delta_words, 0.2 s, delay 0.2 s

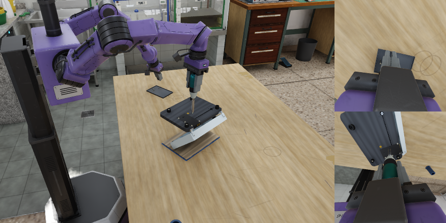R 99 503 954, -8 100 -5, 58 0 -82, 35. L -59 750 1548, 25 91 32, 78 0 -62, 5. Base. Camera 827, -1 55 84, 100 1 0

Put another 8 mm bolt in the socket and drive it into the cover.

R down 14 close 35 L right 0 open 2 B500500500
